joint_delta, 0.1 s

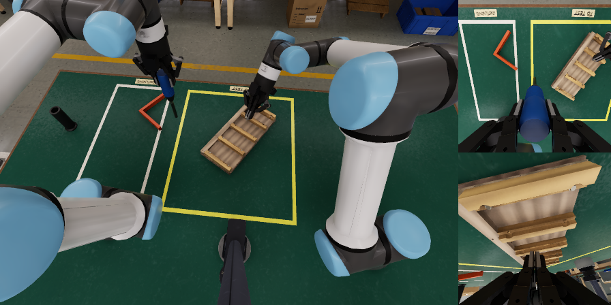R joints 19 31 93 97 62 56, 488 -13 78, -53 31 -79, -65 -75 15, 2. L joints 6 -17 110 93 90 6, 409 251 311, 1 0 -100, 0 -100 0, 35. Camera -96 7 845, 47 5 -88, 11 -99 0

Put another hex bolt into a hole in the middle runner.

R517518482497473436498 L500502497496501500485
